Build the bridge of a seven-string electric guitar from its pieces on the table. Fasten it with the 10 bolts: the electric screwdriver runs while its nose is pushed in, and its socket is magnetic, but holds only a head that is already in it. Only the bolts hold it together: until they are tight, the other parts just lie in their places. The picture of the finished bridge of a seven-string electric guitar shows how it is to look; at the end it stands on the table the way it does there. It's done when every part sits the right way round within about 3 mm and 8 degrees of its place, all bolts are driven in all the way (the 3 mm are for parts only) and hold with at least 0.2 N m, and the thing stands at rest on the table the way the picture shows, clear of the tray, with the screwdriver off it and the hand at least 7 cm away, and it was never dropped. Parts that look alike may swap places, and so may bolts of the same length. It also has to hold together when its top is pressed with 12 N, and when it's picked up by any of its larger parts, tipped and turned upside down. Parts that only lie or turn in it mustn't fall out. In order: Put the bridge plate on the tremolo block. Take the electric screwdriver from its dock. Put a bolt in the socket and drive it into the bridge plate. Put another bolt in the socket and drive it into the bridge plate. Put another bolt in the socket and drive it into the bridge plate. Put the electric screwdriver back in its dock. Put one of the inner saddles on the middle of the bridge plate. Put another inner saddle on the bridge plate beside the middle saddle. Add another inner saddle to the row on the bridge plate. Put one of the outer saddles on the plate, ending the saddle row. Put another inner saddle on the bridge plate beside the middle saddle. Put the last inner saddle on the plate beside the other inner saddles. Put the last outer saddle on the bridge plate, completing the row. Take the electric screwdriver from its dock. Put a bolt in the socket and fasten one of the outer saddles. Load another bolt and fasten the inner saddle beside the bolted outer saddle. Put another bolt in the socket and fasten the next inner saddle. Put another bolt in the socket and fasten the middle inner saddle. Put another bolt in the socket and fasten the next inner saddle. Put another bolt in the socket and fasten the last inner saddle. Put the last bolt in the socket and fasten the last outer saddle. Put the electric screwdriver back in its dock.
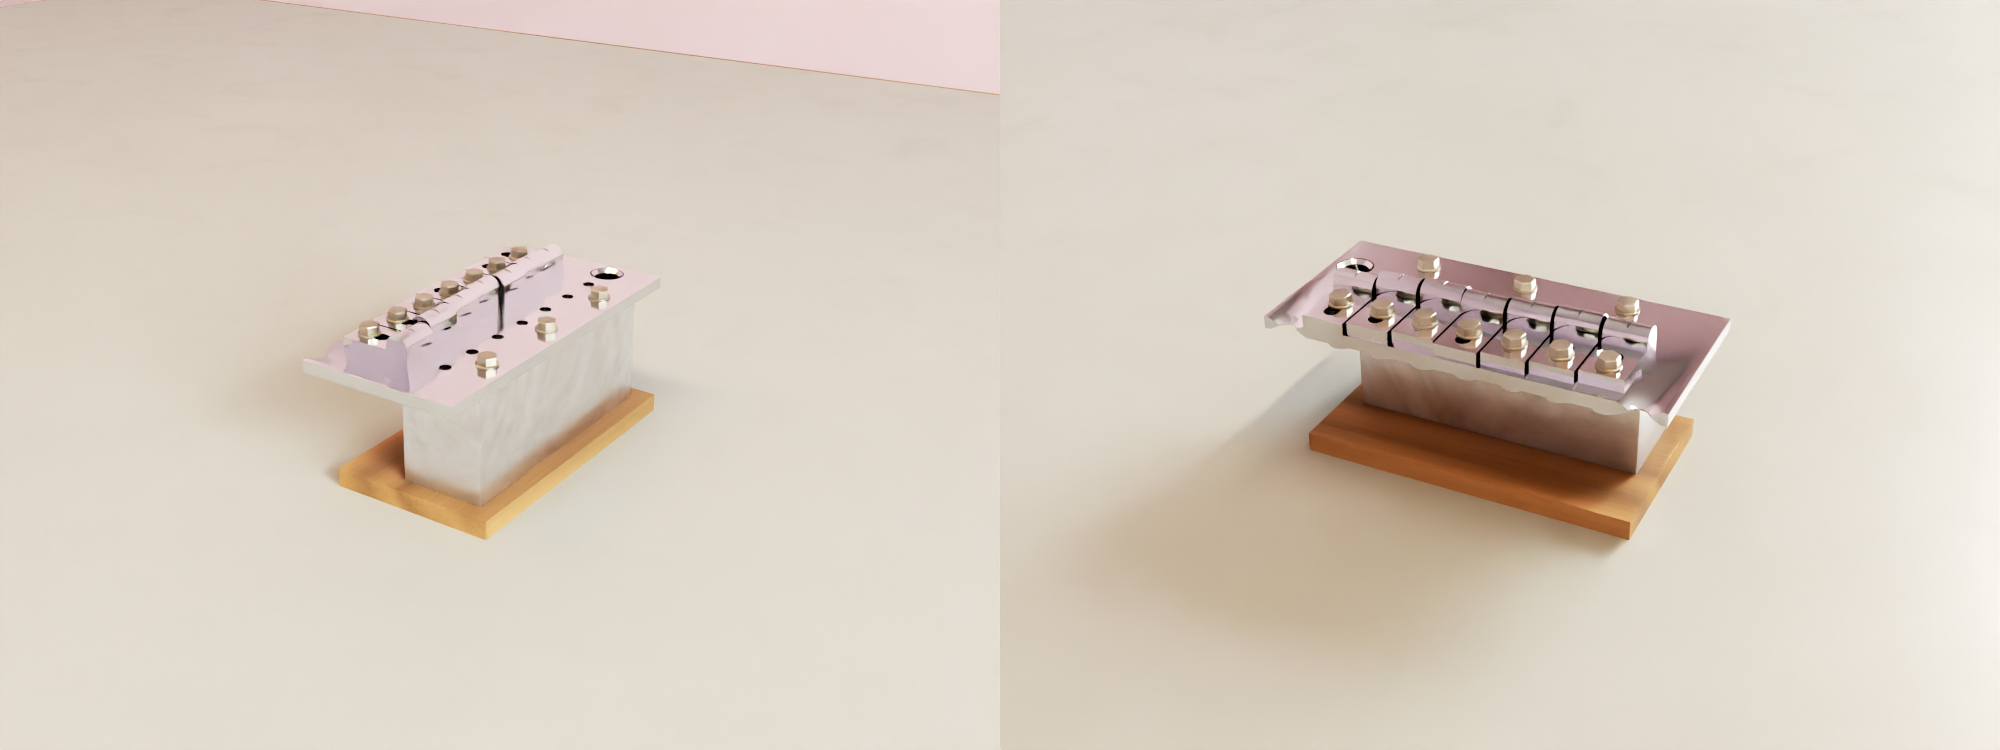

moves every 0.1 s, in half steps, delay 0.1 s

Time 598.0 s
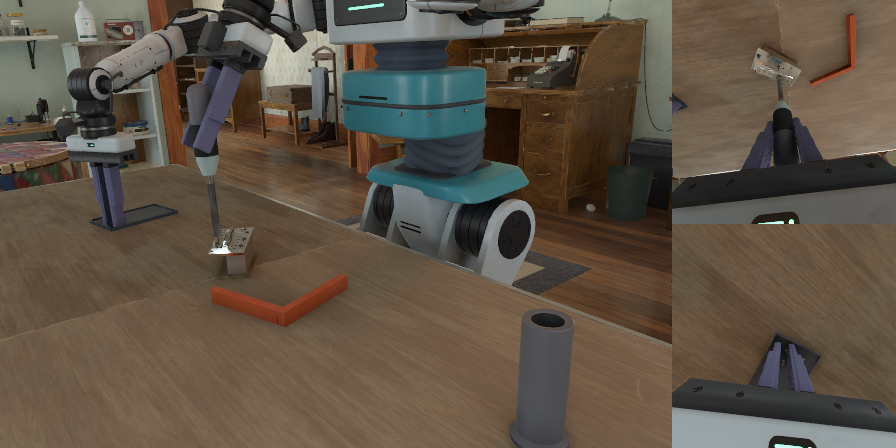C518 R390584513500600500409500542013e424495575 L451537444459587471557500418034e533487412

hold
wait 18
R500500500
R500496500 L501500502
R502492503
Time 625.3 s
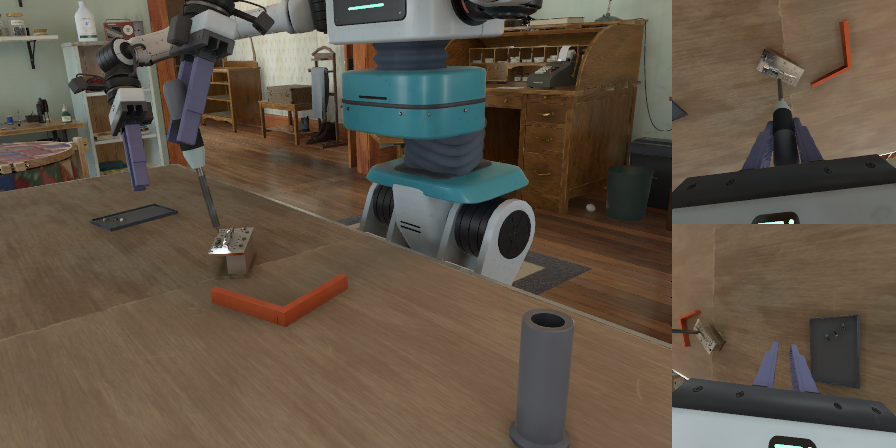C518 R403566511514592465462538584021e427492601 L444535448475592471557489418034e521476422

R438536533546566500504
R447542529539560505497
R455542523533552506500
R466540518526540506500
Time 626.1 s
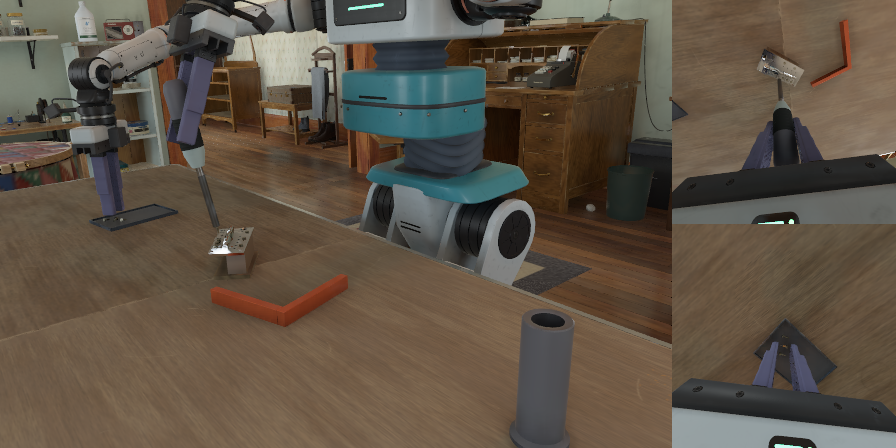C518 R387580519499600500519500598022e424493582 L444535448475592471557489418034e521476422

R500504500
hold
hold
hold
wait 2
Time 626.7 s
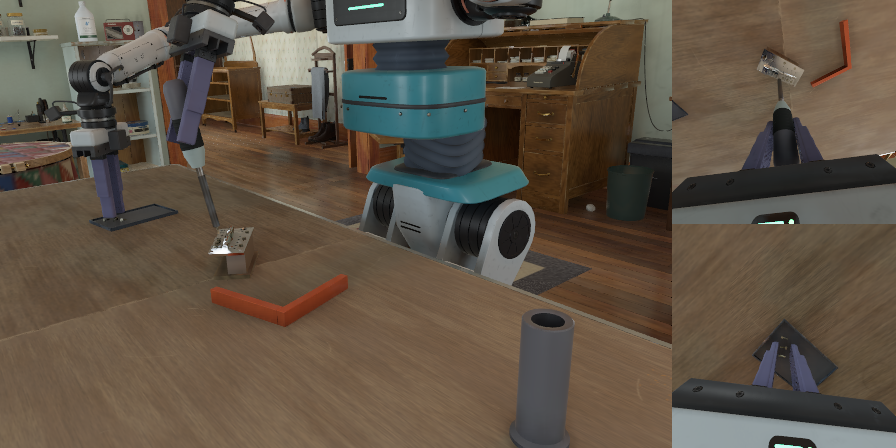C518 R387581519499600500519500598022e424494582 L444535448475592471557489418034e521476422

hold
hold
hold
hold
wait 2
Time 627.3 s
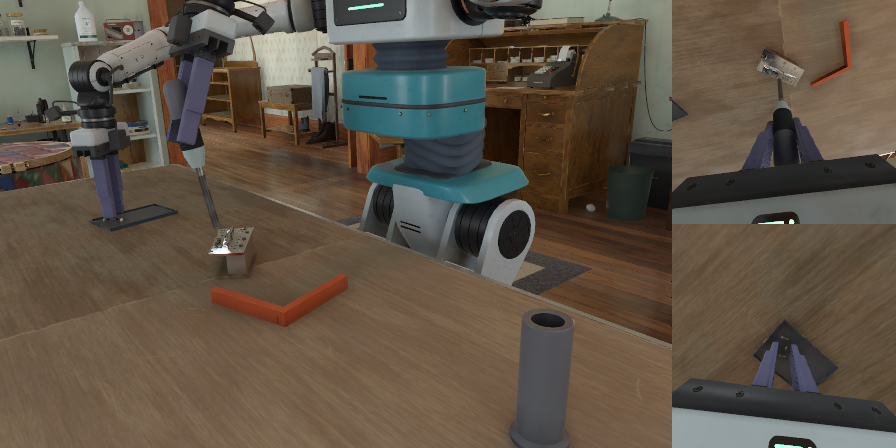C518 R387581519499600500519500598022e424494582 L444535448475592471557489418034e521476422

hold
hold
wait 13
R500500500500500500497
R500500500500500500507 L500500500
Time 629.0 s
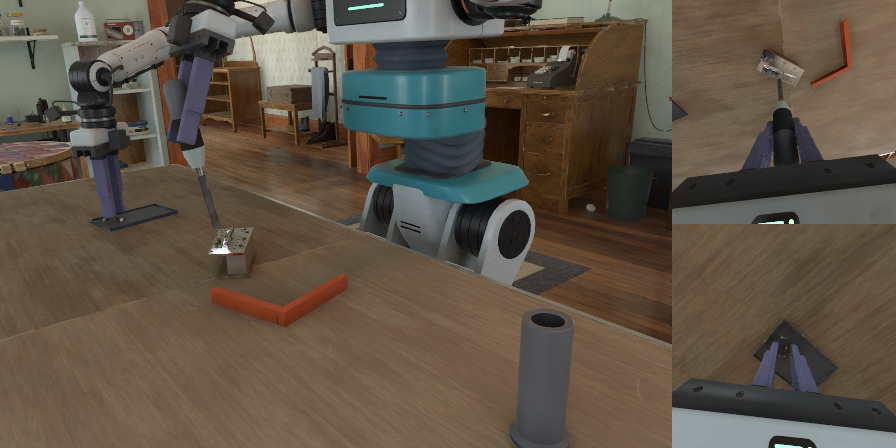C518 R387581519499600500519500598022e424494582 L444535448475592471557489418034e521476422

R500502500
R500506500 L503502501
R500508500500498500500 L504506499
R498510501 L503506501
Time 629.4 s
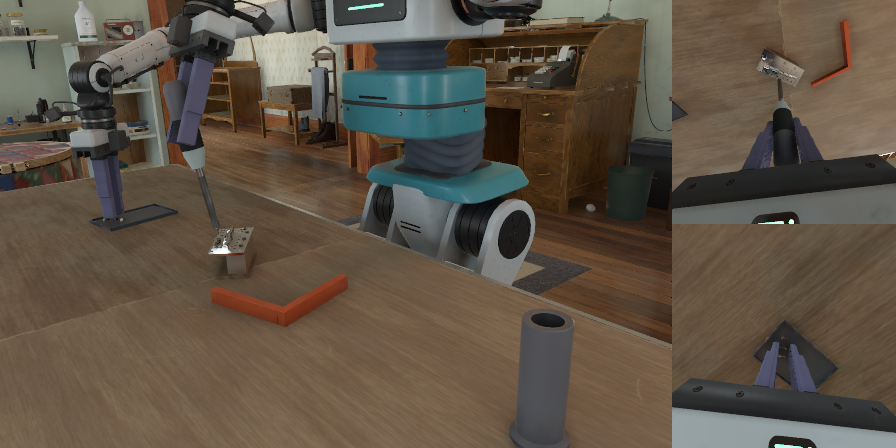C518 R387582519499600500519500598019e424494582 L444536448475592471557489418034e521476421

R498512501 L501504502
R499510503 L501504502
R501506502499500498481 L501504502
R500504500
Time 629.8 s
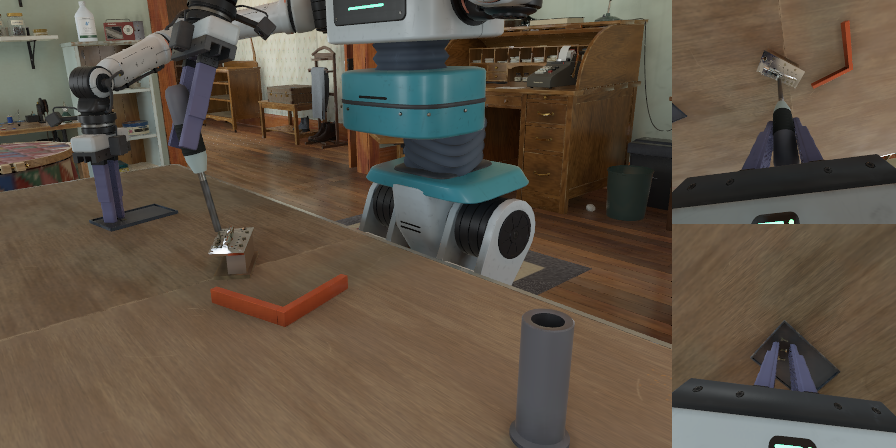C518 R387584519500600500518500598019e425495582 L445538448475592471557489418034e521477421

R500502500500500500500 L497498499
L496498501
L496500501
L502498499499500503500
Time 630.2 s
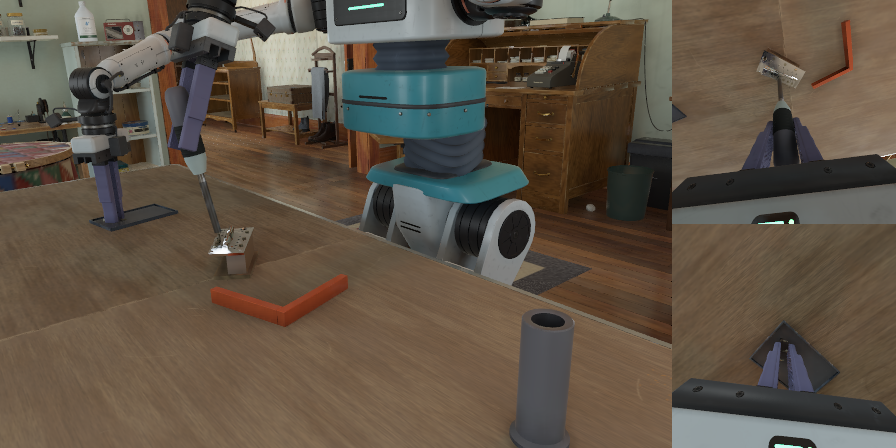C518 R387584519500600500518500598013e425495582 L444538448476592471557489418034e520477422

L509498499501500509500
L517496500501500516500
L526494502501500519500e540498470
Re498494497 L527494501500500517500
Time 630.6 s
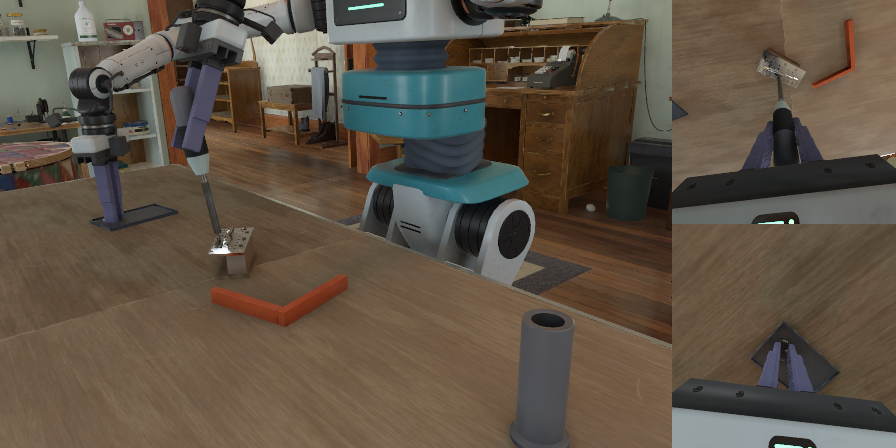C518 R387584519500600500518500598013e425495582 L446538448470591471557493418034e524478419

L522496500500500514500
L514498500501500509500
hold
hold
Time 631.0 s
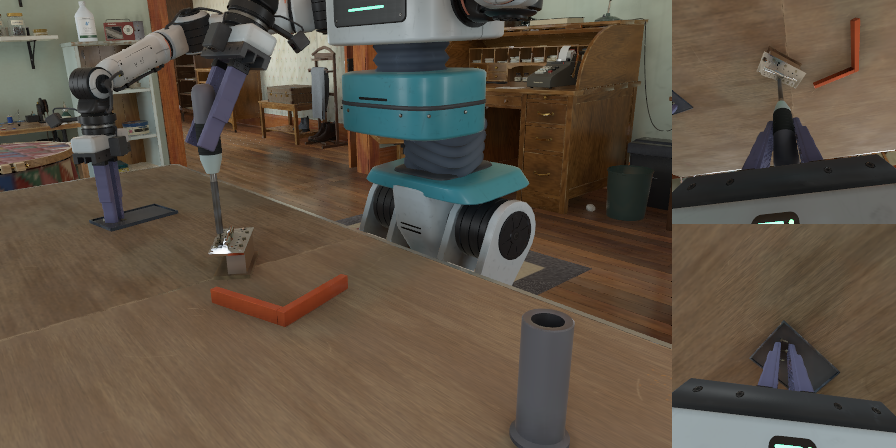C518 R387584519500600500518500598013e424494581 L451537448459587471558500418034e532478414

L501498502499500498500
hold
hold
hold
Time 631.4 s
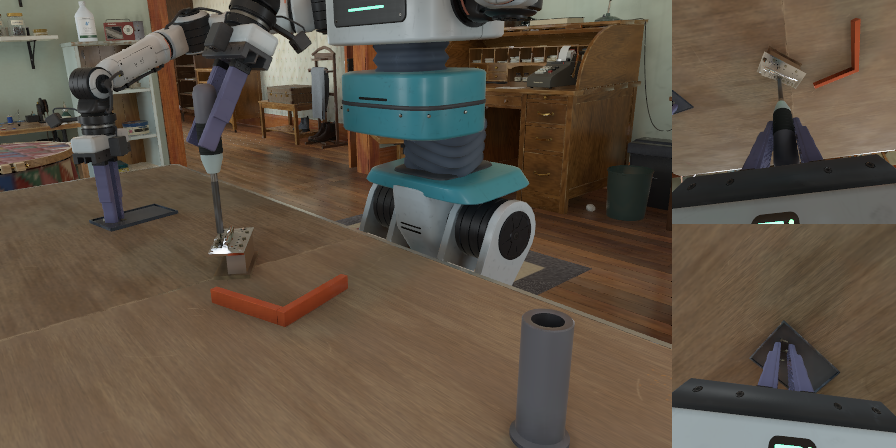C518 R387584519500600500518500598013e424494581 L451537448460587471558499418034e531478414

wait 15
R500500500
R500496500 L498500501
R500490500500498500500
R499486503500492500500
